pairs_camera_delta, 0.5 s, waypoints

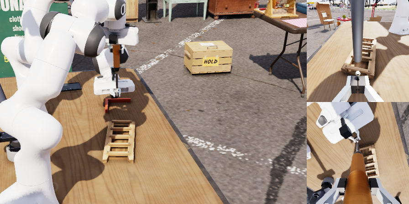R -168 -236 1849, -2 90 43, 97 13 -22, 34. L -177 -37 1957, 27 54 -80, -96 10 -26, 2. Camera 940, 2 -90 -43

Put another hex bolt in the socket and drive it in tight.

R: position x=-1 y=+5 z=+3 rotation rx=+0.1 ry=-0.2 rz=+0.0 grip=-34 | L: position x=+0 y=+0 z=+0 rotation rx=+0.1 ry=+0.0 rz=+0.1 grip=-2
